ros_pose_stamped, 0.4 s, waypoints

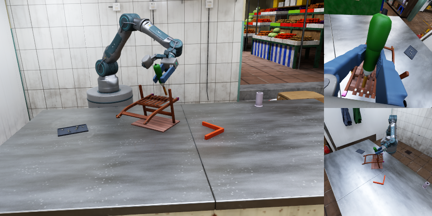R 623 346 247, 69 -47 -55, -56 -83 0, 25. Base. Camera 1924 324 534, -95 3 -32, 5 100 -3
pose: {position: {x: 0.6233, y: 0.3464, z: 0.2465}, orientation: {x: 0.841, y: -0.259, z: 0.455, w: 0.140}}
gripper: {position: 0.0252}
base: {forward: 0.0000, left: 0.0000, turn_left: 0.000}

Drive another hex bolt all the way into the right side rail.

pose: {position: {x: 0.6229, y: 0.3364, z: 0.2505}, orientation: {x: 0.838, y: -0.281, z: 0.448, w: 0.134}}
gripper: {position: 0.0000}
base: {forward: 0.0001, left: -0.0005, turn_left: 0.000}
